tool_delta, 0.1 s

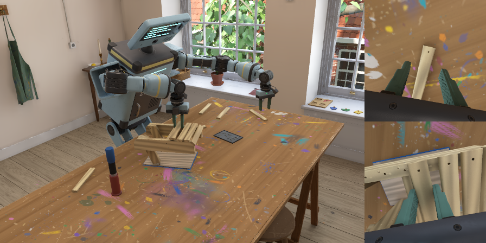R -57 689 1519, -1 100 0, 98 1 -21, 27. L 486 786 1936, 0 100 0, -95 0 -31, 50. Base. Camera 868, -2 40 92, 100 6 0

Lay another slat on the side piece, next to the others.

R500500504500500500473 L500500500 B500500500
